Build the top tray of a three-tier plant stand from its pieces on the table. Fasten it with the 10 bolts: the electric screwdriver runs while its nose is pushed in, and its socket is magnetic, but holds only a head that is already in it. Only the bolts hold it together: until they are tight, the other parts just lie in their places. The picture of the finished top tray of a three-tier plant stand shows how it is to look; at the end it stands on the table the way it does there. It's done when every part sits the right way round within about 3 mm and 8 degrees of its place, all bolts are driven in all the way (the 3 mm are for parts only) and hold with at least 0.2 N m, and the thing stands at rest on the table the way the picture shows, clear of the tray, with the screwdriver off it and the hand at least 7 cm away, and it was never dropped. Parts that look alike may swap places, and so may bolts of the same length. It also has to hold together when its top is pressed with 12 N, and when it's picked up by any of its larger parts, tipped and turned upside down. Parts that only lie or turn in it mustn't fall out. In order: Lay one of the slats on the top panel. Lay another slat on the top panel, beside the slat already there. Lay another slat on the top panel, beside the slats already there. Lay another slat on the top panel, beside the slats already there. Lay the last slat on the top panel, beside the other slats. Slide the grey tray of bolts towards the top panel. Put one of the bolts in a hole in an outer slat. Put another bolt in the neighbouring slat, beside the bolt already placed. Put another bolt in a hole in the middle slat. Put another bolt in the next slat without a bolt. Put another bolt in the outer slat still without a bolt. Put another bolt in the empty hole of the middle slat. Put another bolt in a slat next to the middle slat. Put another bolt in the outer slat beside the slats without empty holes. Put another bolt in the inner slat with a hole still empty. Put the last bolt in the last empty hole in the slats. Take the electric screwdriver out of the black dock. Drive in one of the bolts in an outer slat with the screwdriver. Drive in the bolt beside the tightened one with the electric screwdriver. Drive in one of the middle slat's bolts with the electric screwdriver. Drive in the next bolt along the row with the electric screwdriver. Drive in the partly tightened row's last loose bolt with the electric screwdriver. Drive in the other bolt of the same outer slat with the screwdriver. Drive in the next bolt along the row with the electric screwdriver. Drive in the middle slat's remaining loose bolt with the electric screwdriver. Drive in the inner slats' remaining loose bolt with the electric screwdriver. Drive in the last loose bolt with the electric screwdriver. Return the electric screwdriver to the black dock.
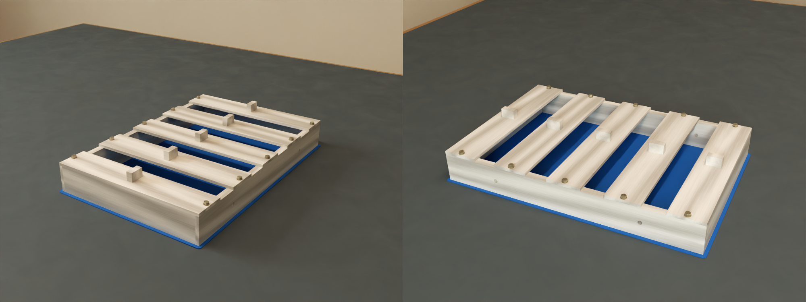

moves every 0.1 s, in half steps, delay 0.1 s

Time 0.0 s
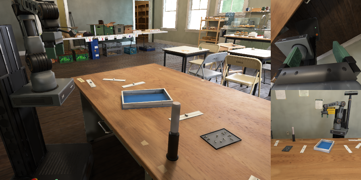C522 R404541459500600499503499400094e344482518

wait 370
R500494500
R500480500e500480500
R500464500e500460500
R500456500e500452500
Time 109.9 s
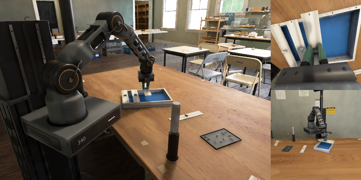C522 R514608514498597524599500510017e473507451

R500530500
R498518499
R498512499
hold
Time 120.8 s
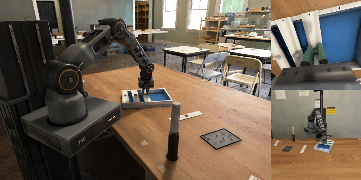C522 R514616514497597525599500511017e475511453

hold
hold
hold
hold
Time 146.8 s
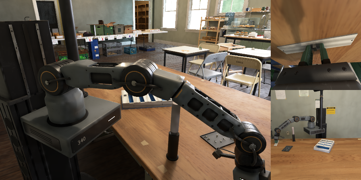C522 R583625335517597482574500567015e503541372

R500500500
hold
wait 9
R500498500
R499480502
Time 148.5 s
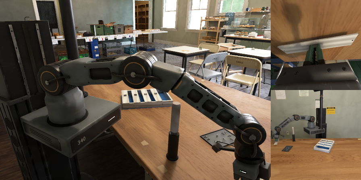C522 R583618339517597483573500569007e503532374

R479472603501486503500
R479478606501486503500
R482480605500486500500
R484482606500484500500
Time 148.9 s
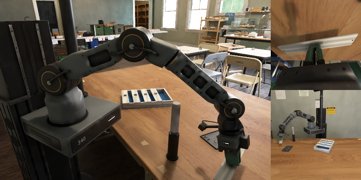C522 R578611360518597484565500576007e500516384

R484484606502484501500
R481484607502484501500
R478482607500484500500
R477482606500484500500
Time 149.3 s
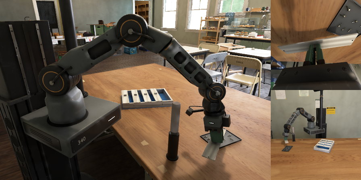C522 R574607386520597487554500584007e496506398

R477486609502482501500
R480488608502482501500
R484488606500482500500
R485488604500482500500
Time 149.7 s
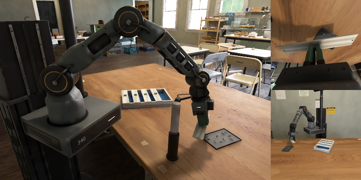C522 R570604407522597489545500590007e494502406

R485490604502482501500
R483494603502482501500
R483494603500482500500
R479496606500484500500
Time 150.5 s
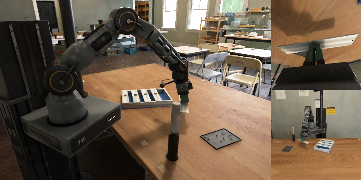C522 R561601457524597495518500598007e488504430

R481506602500484500500
R480506604500484500500
R478504607501484498500
R477506609503484499500
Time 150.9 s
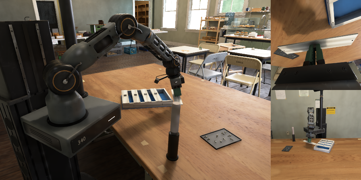C522 R558602477524597498507501600007e487508438

R477508606502486501500
R479512603500486500500
R480518597500486500500
R483526582500488500500
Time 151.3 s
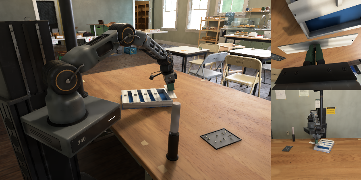C522 R552605503524597501495500600007e484522451

R487532564501492498500
R492532539503494499500
R497528517
R501522503
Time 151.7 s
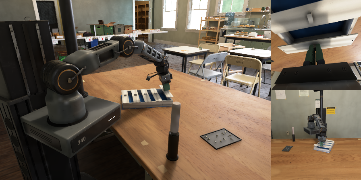C522 R549610514524597502489500599007e483531456

R500518500
hold
hold
hold
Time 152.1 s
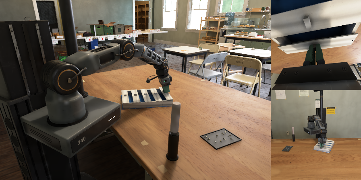C522 R550614515524597503489500599007e484534456

hold
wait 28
R503502499
R503504499
R501506498
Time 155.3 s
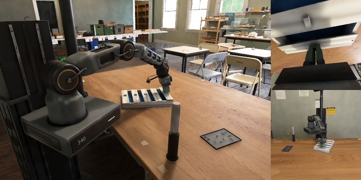C522 R550615515524597503489500599007e484534456

hold
R498502499
R500502500
R500502500
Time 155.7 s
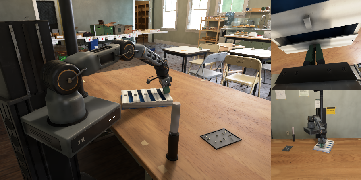C522 R550615515524597503489500599007e484535456

hold
R500502500
hold
R501504498
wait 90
R501502498499500497519
hold
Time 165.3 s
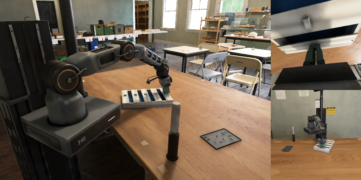C522 R550616515524597503489500599007e484535456

R503502499500500500500
hold
hold
hold
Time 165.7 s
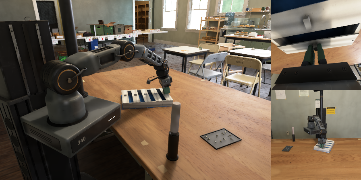C522 R550616515524597503489500599017e484535456

hold
R499486497500504500500
R501466494500510500484
R510456471502524501500
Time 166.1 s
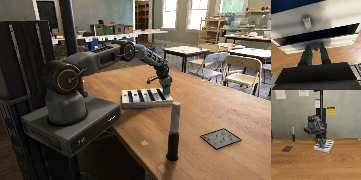C522 R550614514525597503491500600026e484533456

R524458438506546501500
R531468417508560502500
R532480410508564502500
R528490415505564503500
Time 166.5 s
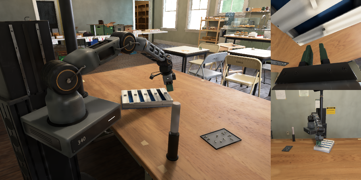C522 R555606501524597499527495596013e486522448

R522494421505564503500
R521494422508564502500
R523496423508564502500
R527500423508566502500
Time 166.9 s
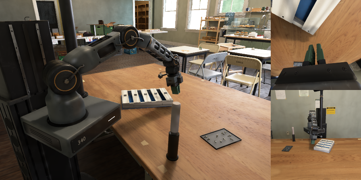C522 R560605485520598494564491576009e489518443

R529504424505564503500
R527504423505564503500
R522504425508564502500
R519504426508564502500
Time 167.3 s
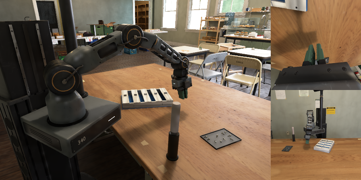C522 R566605468515599491593490536009e493517436

R521506427506564501500
R522510428506566501500
R524512429508566502500
R525514427508564502500
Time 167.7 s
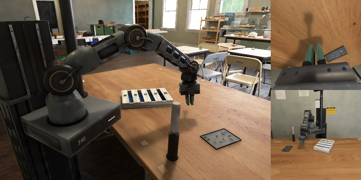C522 R570607453509599491599490488009e497517428

R524514424507564504500
R526516425507564504500
R529520424508564502500
R531528421506564501500
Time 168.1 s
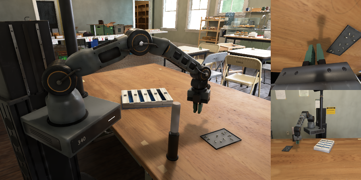C522 R577610434502600495578495437009e503523417

R533536417506562501500
R528542431506552501500
R517544454504538500500
R506536478503522499500
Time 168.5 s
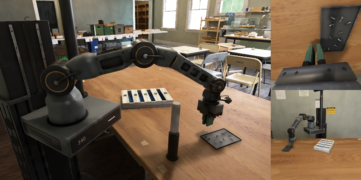C522 R583619418500600500545500411009e507534409

R502526492
R501516498
R502506501
hold
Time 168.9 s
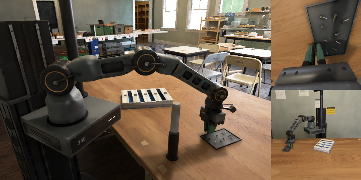C522 R583624417500600501539501408009e508536408

hold
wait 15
R498504499
R498508499
R498512499
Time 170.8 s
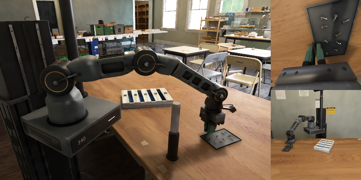C522 R583624417500600500539500408009e508537408

R500512500
R500510500
R500506500
hold
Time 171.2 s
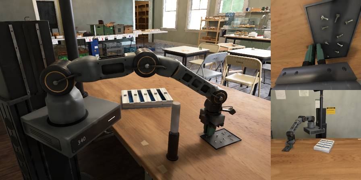C522 R583626417500600500539500408009e508538408

R500502500500500500491
hold
hold
hold
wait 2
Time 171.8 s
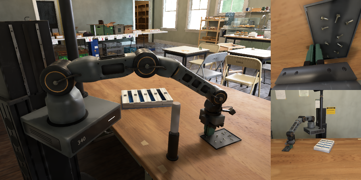C522 R583627417500600501539500408003e508539408

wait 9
R497502501
R494504503500498500500
R487504507
R483504509499496502500
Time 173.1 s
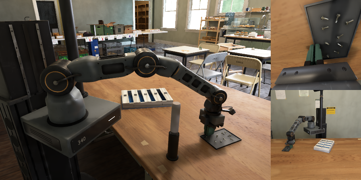C522 R583627417501600500539500408003e508538408

R479504513501496503500
R474504517501496503500
R465504521501494503500
R456502526501494503500
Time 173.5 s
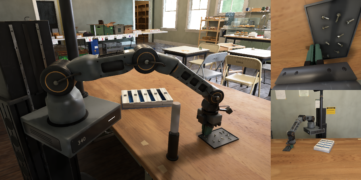C522 R581627418501600500541499409003e507534409

R446504531501492503500
R440504533499494502500
R433506538502494505500
R431506537500492504500
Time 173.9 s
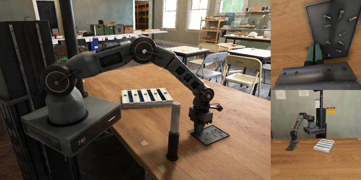C522 R570626424502600499547499412003e504523413

R426506537
R422504536502496505500
R426504537502496504500
R430504534502498504500
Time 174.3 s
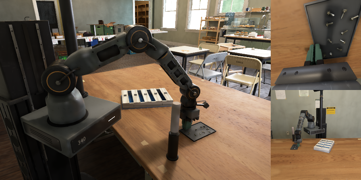C522 R559627430501600499550499414003e500516417

R431504537500498504500
R432504542
R431506544500496504500
R432506542
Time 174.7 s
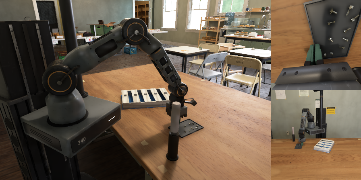C522 R547627437501600499552499414003e496510421

R434508539
R432508540501498503500
R427508539
R426508537
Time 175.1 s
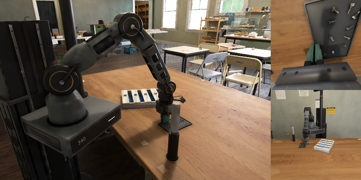C522 R533627447502600500553499415003e490505428

R428506533
R427504535
R438502532
R442502529
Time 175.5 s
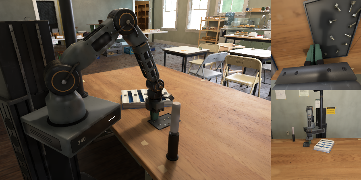C522 R521627453501600500554499416003e484502433

R452498524501498503500
R462498518
R471498516
R479500513
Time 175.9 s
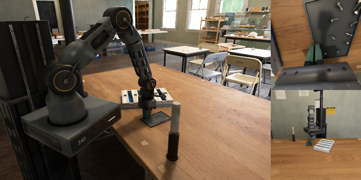C522 R513626458500600500554500416003e482501436

R482500511
R485500510
R487500507
R494500503
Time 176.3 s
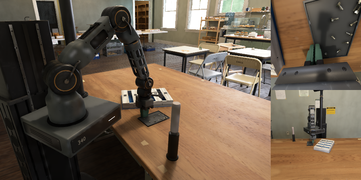C522 R510626459501600500554499416003e480500437

R497500501
R498500499
hold
hold
